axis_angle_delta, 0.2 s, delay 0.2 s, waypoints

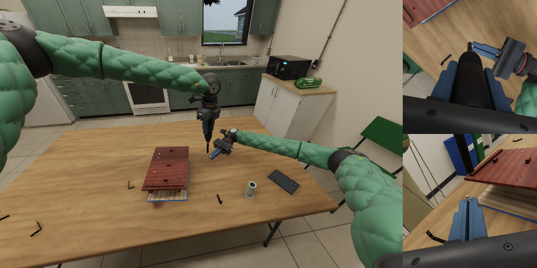R 684 -164 922, -57 80 -19, 82 57 -6, 2. L 682 -138 1110, 0 0 -100, 65 -76 0, 36. Base. Camera 153 -19 1490, 79 -13 -60, -16 -99 0

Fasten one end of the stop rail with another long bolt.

right position: 0.6 2.2 0.4; rotation: 1.00 -0.02 0.03 4.9; gripper: 0.0
left position: 0.0 0.1 -0.3; rotation: -0.13 -0.99 0.05 0.3; gripper: 0.0
base: 0.0 0.0 0.0
